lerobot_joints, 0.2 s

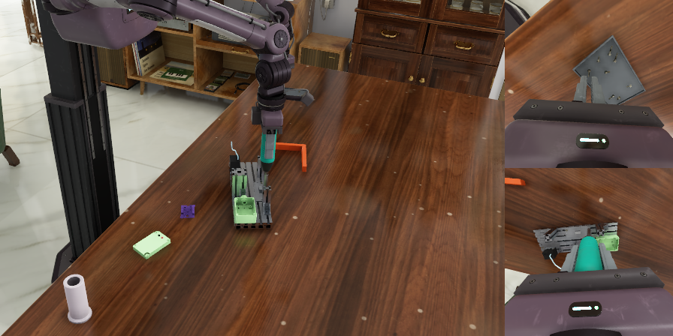R joints 101 18 -124 77 -62 17 -56, 559 -123 184, 0 -1 -100, 43 -90 1, 36. L joints 58 78 -95 75 -53 2 53, 369 557 39, 0 1 -100, 57 82 1, 8. Torso joints 802. Base. Camera 901 -1229 873, -27 79 -54, 93 35 4
{"right_j1.pos": 101.2, "right_j2.pos": 18.1, "right_j3.pos": -124.1, "right_j4.pos": 77.0, "right_j5.pos": -62.0, "right_j6.pos": 16.6, "right_j7.pos": -55.9, "right_grip.pos": 33, "left_j1.pos": 57.6, "left_j2.pos": 78.0, "left_j3.pos": -95.1, "left_j4.pos": 74.8, "left_j5.pos": -52.6, "left_j6.pos": 2.5, "left_j7.pos": 53.4, "left_grip.pos": 7, "t1.pos": 801.8, "forward.pos": 0.0, "left.pos": 0.0, "turn_left.pos": 0.0}

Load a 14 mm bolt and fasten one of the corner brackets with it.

{"right_j1.pos": 101.2, "right_j2.pos": 18.4, "right_j3.pos": -124.1, "right_j4.pos": 77.2, "right_j5.pos": -62.1, "right_j6.pos": 16.8, "right_j7.pos": -56.2, "right_grip.pos": 24, "left_j1.pos": 57.6, "left_j2.pos": 78.0, "left_j3.pos": -95.1, "left_j4.pos": 74.8, "left_j5.pos": -52.5, "left_j6.pos": 2.5, "left_j7.pos": 53.4, "left_grip.pos": 8, "t1.pos": 801.9, "forward.pos": -0.2, "left.pos": -0.2, "turn_left.pos": 0.0}
